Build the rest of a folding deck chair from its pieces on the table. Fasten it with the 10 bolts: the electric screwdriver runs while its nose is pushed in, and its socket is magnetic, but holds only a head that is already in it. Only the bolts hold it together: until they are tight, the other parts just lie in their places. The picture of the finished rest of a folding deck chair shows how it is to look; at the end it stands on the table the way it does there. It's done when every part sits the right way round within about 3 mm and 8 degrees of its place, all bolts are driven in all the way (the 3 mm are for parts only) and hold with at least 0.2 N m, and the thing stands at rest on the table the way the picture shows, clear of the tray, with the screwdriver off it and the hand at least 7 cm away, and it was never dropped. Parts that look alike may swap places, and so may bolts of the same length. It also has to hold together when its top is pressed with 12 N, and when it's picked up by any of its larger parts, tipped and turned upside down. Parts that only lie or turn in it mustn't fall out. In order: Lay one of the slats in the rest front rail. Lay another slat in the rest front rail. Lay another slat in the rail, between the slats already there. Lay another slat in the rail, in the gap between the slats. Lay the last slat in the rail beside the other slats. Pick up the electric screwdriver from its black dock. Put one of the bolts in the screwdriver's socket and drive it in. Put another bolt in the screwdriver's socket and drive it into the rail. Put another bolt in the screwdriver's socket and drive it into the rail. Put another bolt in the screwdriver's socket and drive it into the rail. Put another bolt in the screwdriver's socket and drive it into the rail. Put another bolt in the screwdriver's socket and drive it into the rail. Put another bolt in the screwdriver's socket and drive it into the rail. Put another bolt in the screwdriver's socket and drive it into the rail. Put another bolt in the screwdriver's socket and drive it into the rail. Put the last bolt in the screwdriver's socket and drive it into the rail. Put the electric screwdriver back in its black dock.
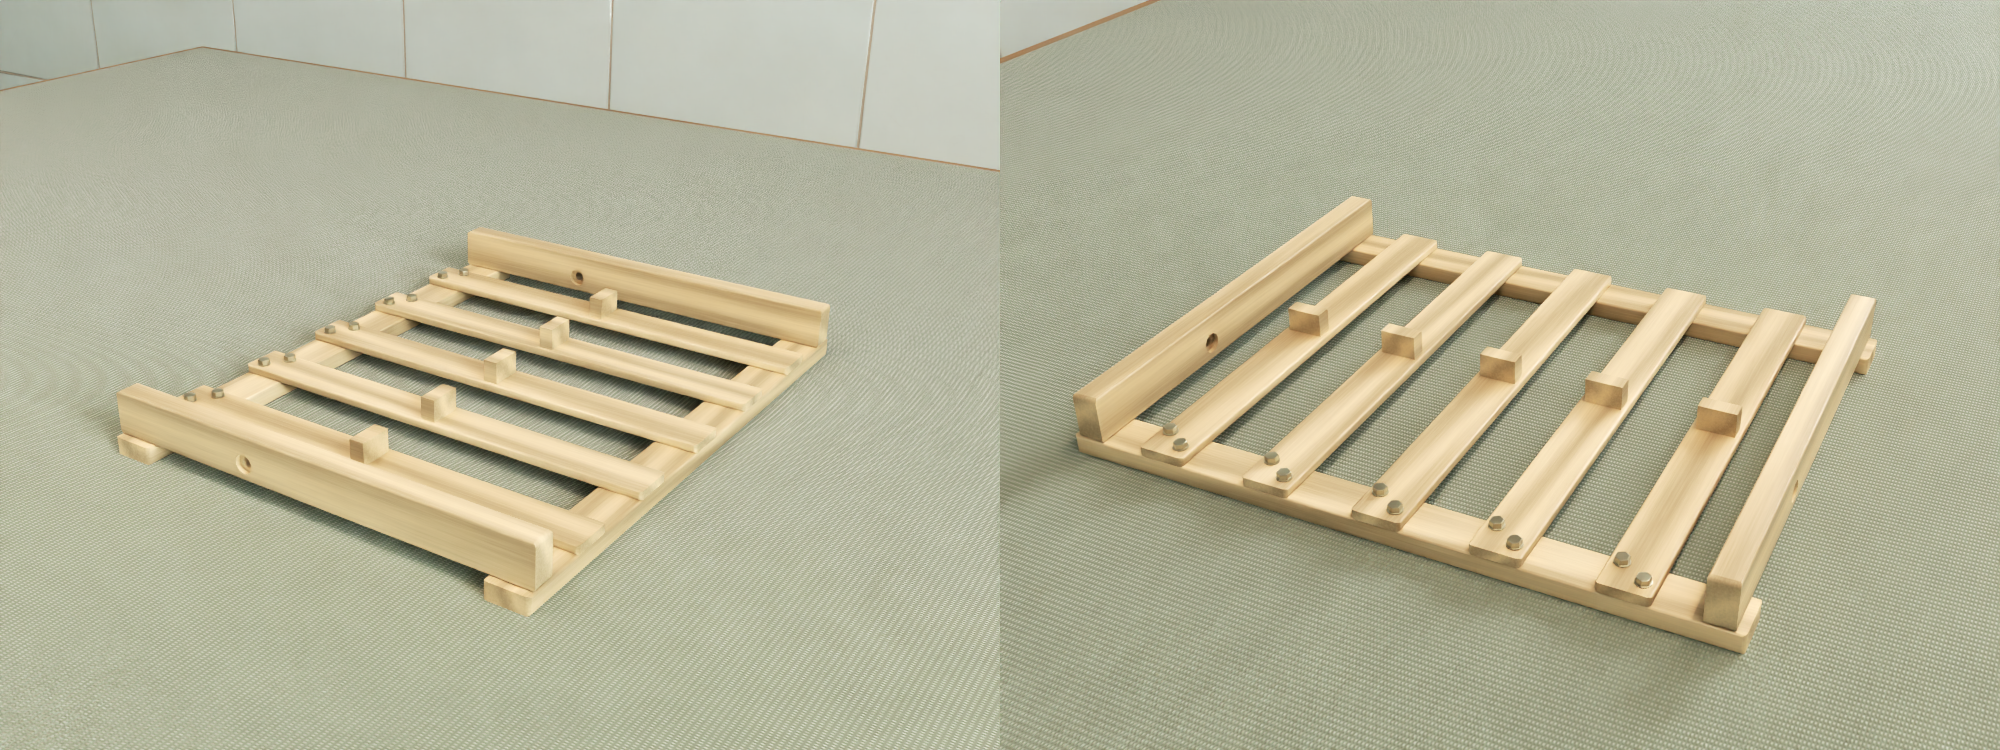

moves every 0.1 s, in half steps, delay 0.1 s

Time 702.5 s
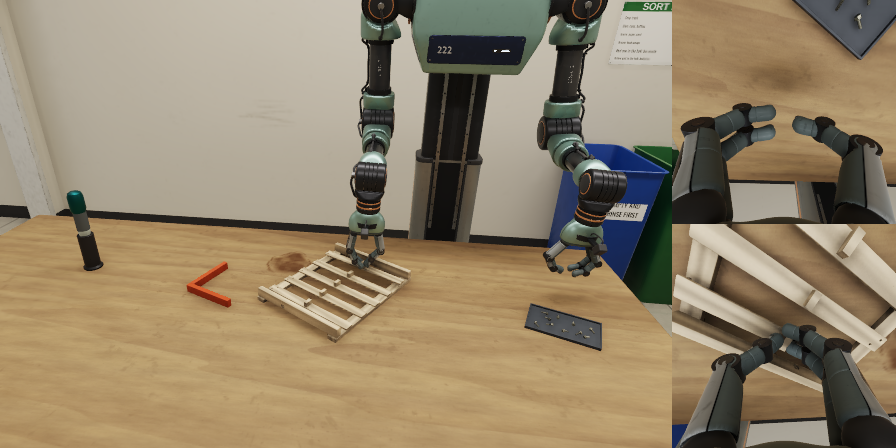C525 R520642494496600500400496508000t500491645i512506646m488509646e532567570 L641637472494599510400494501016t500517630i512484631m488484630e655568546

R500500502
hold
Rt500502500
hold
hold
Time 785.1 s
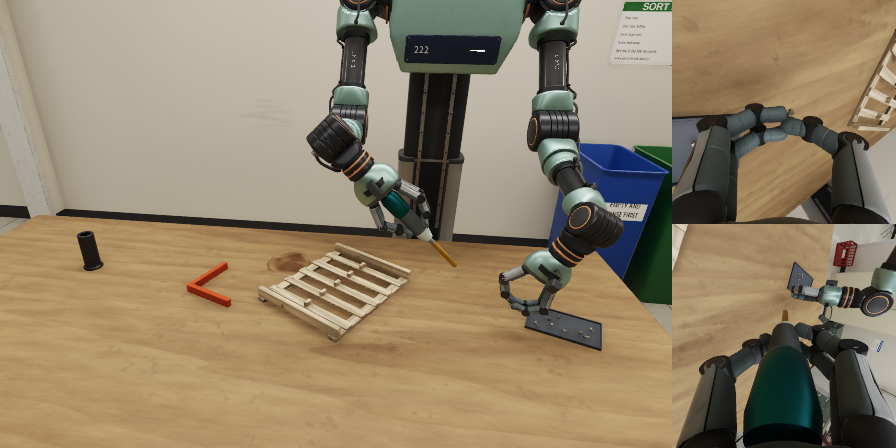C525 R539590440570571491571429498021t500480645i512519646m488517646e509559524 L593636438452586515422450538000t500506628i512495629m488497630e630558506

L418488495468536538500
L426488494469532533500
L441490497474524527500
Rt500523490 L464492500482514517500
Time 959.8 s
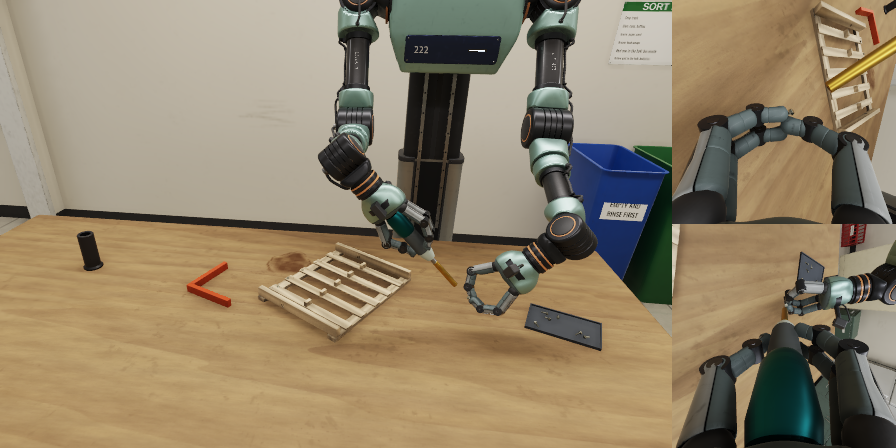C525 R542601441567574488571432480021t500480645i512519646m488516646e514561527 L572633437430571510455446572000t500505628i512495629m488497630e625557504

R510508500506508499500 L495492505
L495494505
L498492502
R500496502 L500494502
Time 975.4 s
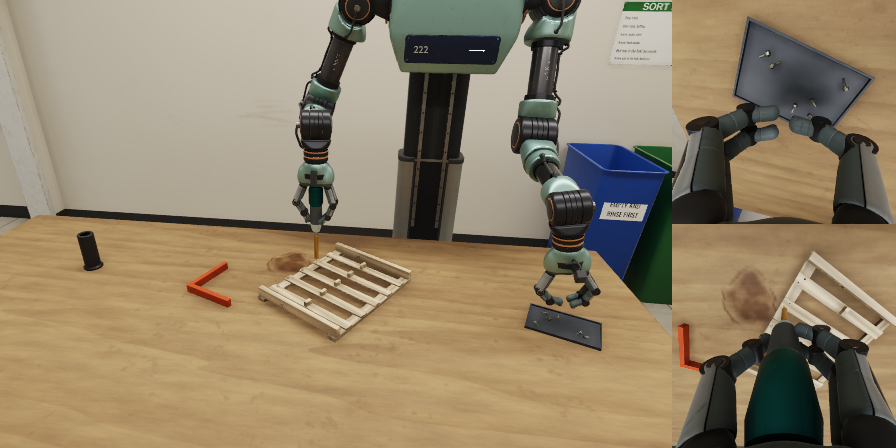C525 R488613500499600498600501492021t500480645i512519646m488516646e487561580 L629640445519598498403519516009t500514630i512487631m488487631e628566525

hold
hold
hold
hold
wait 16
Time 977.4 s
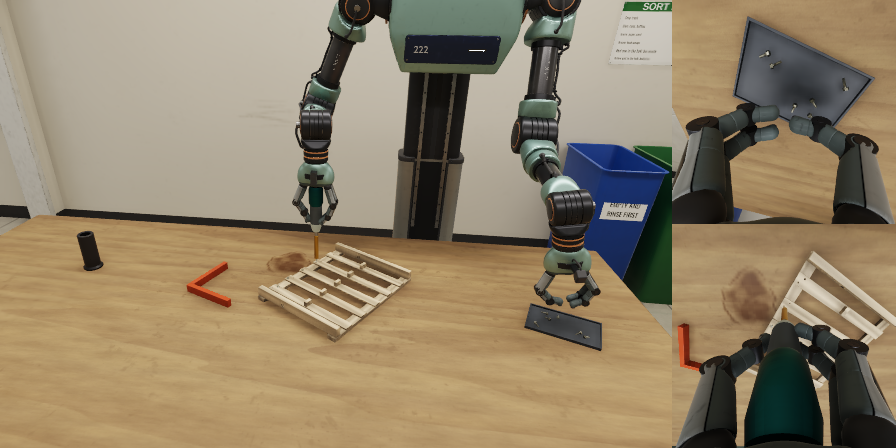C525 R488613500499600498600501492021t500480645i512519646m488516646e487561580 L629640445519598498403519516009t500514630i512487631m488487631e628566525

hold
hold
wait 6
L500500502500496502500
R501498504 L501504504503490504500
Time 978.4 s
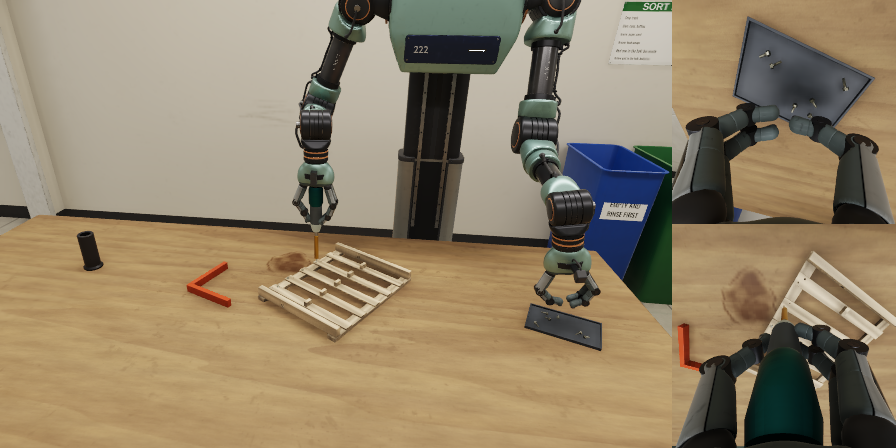C525 R488613500499600498600501492021t500480645i512519646m488516646e487561580 L629640445519598498403519516009t500514630i512487631m488487631e628566525

R499500506 L501506506507480505500
R499502506 L501510506509470507500
R501500504 L499512506511464508500
R502500502 L499516508513462508500
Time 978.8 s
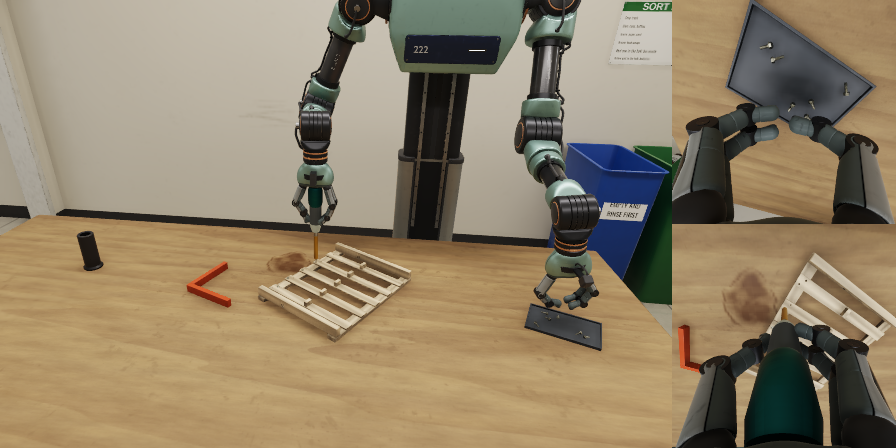C525 R488614500499600498600501492021t500480645i512519646m488516646e487560581 L629642446515599504401515504009t500514630i512487631m488487631e629565521

R502498502 L497514509514462510500
R501498504 L497514509512462510500
L499516508509466509500
R500496502 L499518506509474507500
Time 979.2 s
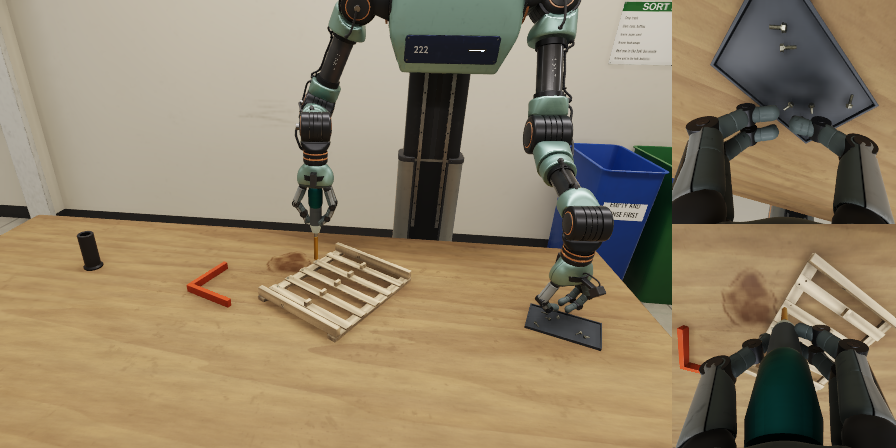C525 R488614501499600498600501492021t500480645i512519646m488516646e487560581 L628645448506598516403510479009t500514630i512487631m488487631e632562515

R500496500 L499514504505484503500
R502496500 L500512502
L502508502500498500500
R505496503
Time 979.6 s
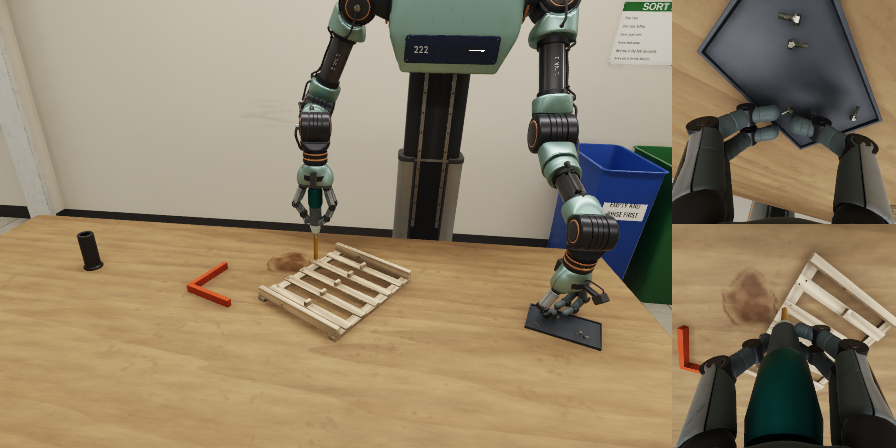C525 R488614500499600499600501492021t500480645i512519646m488516646e487560581 L628649449501598521406508466009t500514630i512487631m488487631e633561511

hold
R501498504 L501498504
hold
R498496502
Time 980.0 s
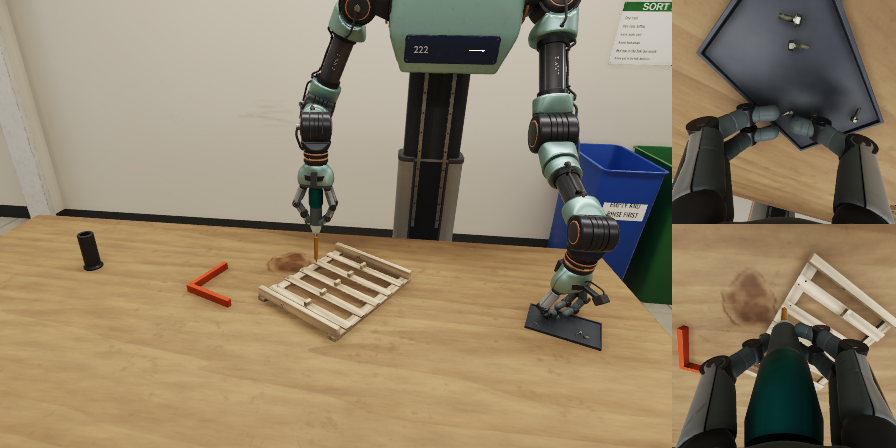C525 R488615501499600498600501492021t500480645i512519646m488516646e487560581 L628650449501598521406508466009t500514630i512487631m488487631e633560510

R500496500
R500500500
R502502502
hold
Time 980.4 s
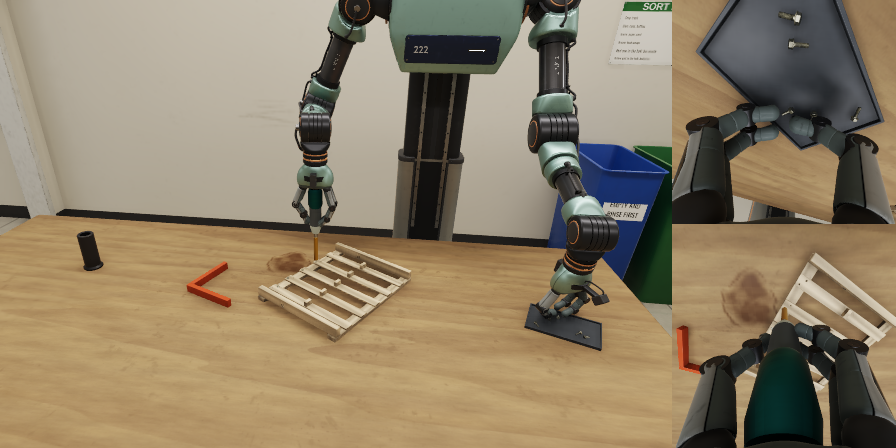C525 R488615501499600498600501492021t500480645i512519646m488516646e487560581 L628650449501598521406508466009t500514630i512487631m488487631e633561510

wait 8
Ri500481492m500486494
R500504502t500516494i500485494m500490496
R500512502t500512496i500488496m500493498
R502518502t500509497i500490496m500495498
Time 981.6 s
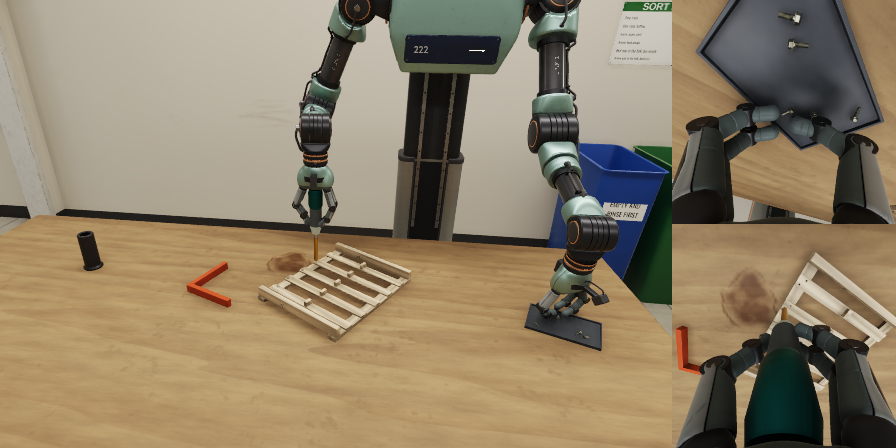C525 R488616501499600498600501492021t500480645i512519646m488516646e487560581 L628650449501598521406508466009t500514630i512487631m488487631e633561510

R502520502t500507498i500492497m500497499
R500516502t500506498i500493498m500498499
Rt500506499i500495499m500499500
Ri500497500
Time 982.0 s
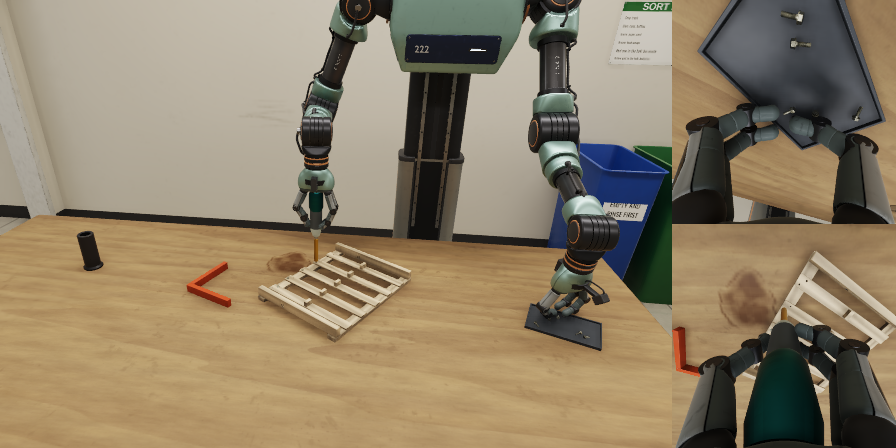C525 R488617500498600498600502492022t500479645i512519646m488516646e489561581 L628649449501598521406508466009t500514630i512487631m488487631e633560510

hold
Rt500505499
Ri500497500
R501512504t500511496i500492498m500494498
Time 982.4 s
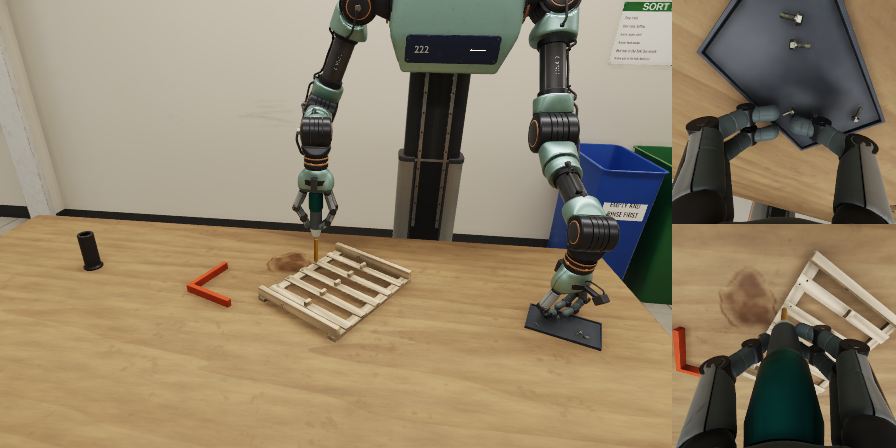C525 R488617500498600498600502492023t500479646i512520646m488517646e489561581 L628650449501598521406508466009t500514630i512487631m488487631e633560510

R501510504t500519493i500486496m500488496
Rt500524489i500482493m500484494
R499508504t500524489
hold
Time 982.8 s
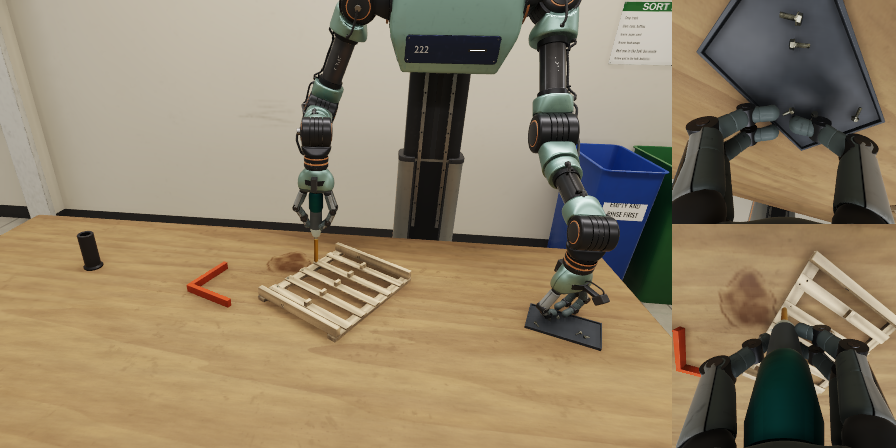C525 R488617500498600498600502492021t500480645i512519646m488516646e489561581 L628650449501598521406508466009t500514630i512487631m488487631e633560510

R501508504
hold
hold
R501506504i500482493
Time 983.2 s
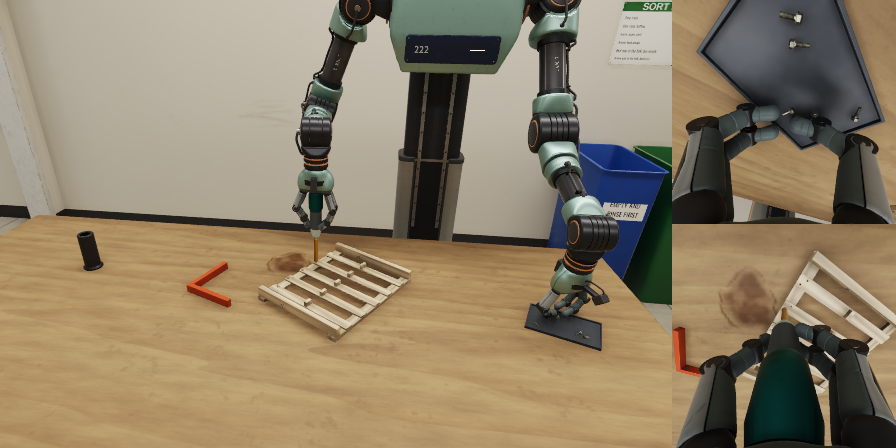C525 R488617500498600498600502492021t500480645i512519646m488516646e489561581 L628650449501598521406508466009t500514630i512487631m488487631e633561510

L500500500
L500502500
R501508504 L500504502
L500504502
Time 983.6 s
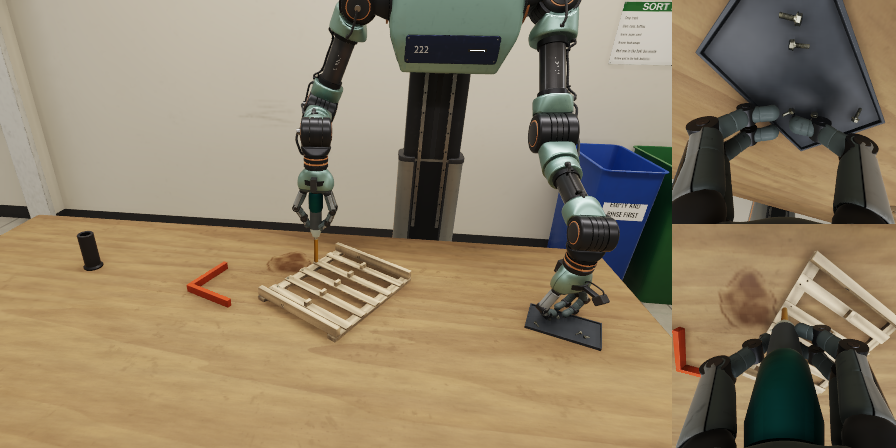C525 R488617500498600498600502492021t500480645i512519646m488516646e489561581 L628650449501598521406508466009t500514630i512487631m488487631e633560510

hold
Lt500495500i500504500m500505500
R500508502
Li500504500m500505500
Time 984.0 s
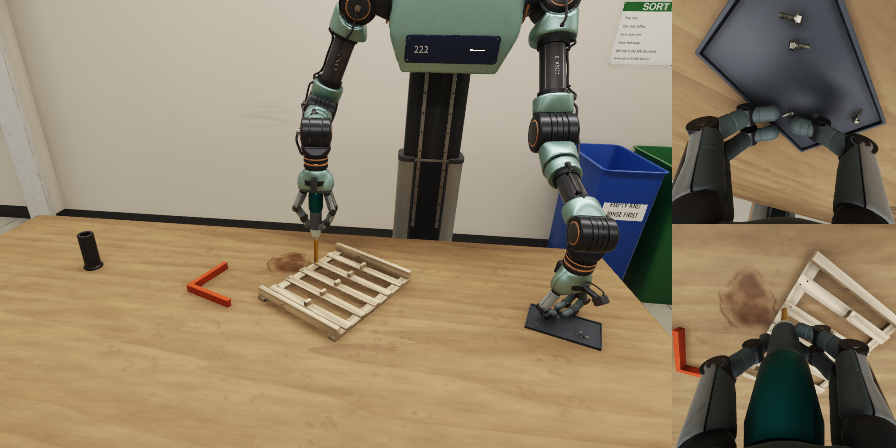C525 R488618501498600498600501492021t500480645i512519646m488516646e489561581 L628650449501598521406508466007t500512629i512488630m488488630e633560510

Lt500496500i500504501m500505500
Li500504501
L500504502t500497500i500504501
Lt500499499i500501500m500501499
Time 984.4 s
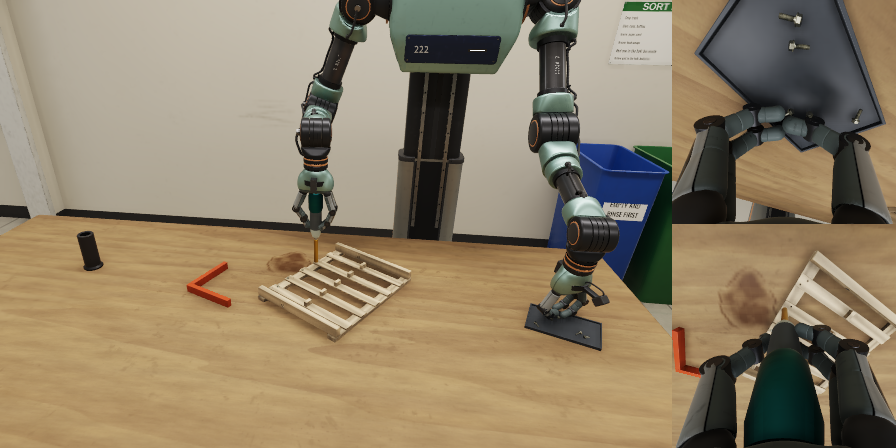C525 R488618500498600498600501492021t500480645i512519646m488516646e489561581 L628650449501598521406508466000t500507629i512494630m488495630e633560510

Lt500498499i500501500m500503499
R503508504t500523490
hold
hold
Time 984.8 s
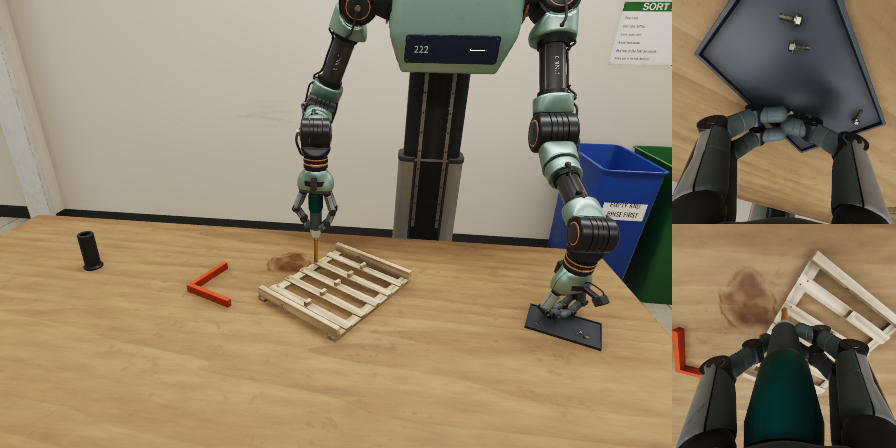C525 R488618500498600498600501492021t500480645i512519646m488516646e489561581 L628650449501598521406508466000t500506628i512495629m488496630e633560510

R500508502
Li500501500
hold
hold
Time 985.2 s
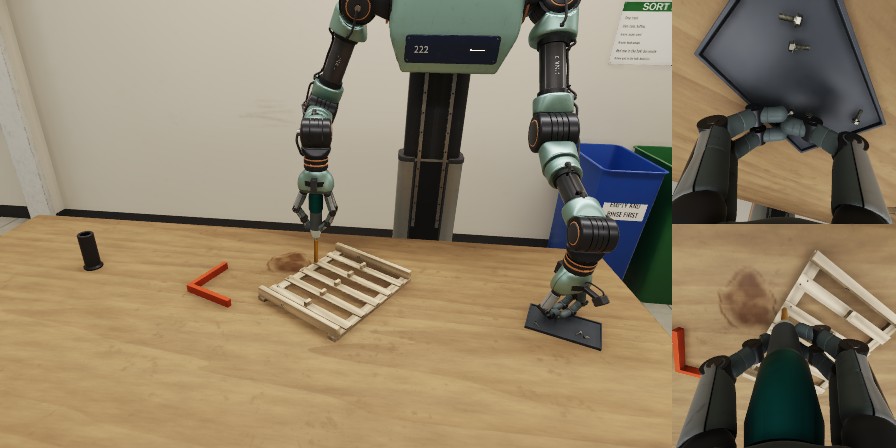C525 R488618500498600498600502492021t500480645i512519646m488516646e489561581 L628650449501598521406508466000t500506628i512495629m488496630e633560510

hold
hold
hold
hold
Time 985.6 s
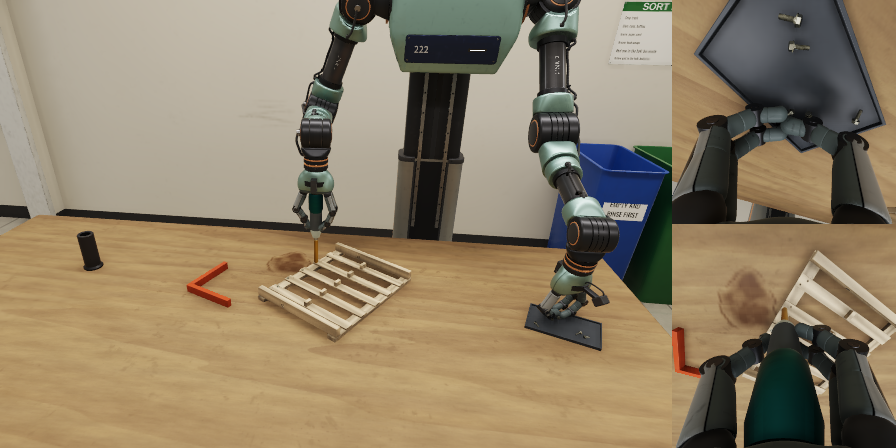C525 R488618500498600498600501492021t500480645i512519646m488516646e489561581 L628650449501598521406508466000t500506628i512495629m488496630e633560510

R501508504
hold
hold
hold
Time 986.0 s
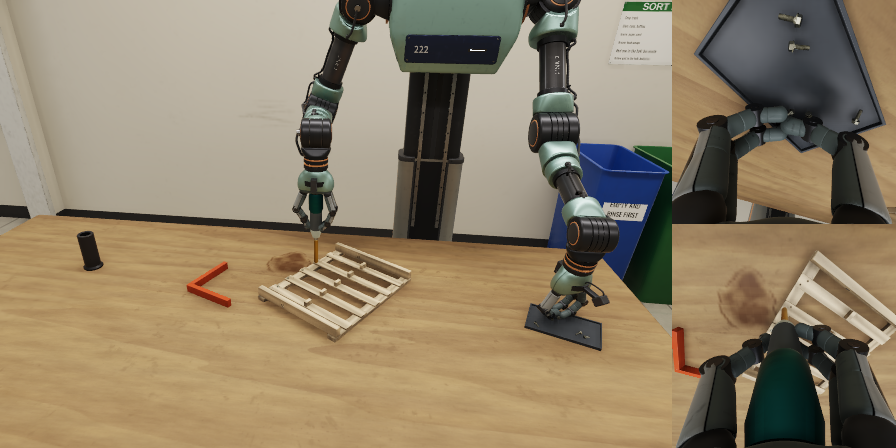C525 R488618500498600498600501493021t500480645i512519646m488516646e489561581 L628650449501598521406508466000t500506628i512495629m488496630e633560510

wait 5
L500502502
Ri500481493 L500498502
L501492504
L501486504t500498499
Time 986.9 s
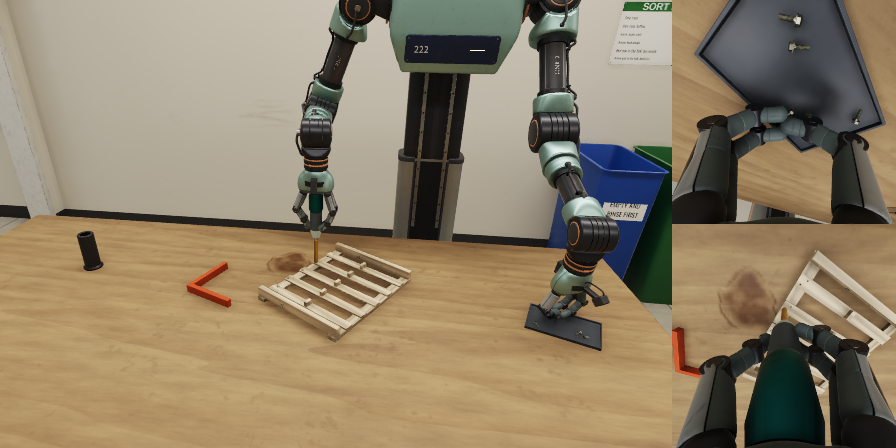C525 R488618500498600498600501492021t500480645i512519646m488516646e489561581 L628650449501598521406508466000t500506629i512495629m488496630e633560510

L500482502
L498480502
L496478501500502502500
L486472498499508508500
